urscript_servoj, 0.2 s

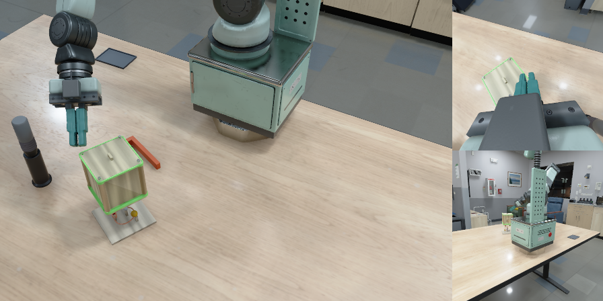R joints 76 50 54 123 56 11 -129, 473 -152 233, 63 43 -64, 57 -82 0, 6. Camera 950 440 893, -63 -34 -70, -48 88 1
servoj([1.3234, 0.8687, 0.9481, 2.1398, 0.9855, 0.1921, -2.2444])
rq_move(238)

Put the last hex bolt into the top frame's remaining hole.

servoj([1.3042, 0.8959, 0.9570, 2.1281, 0.9891, 0.1618, -2.2452])
rq_move(254)
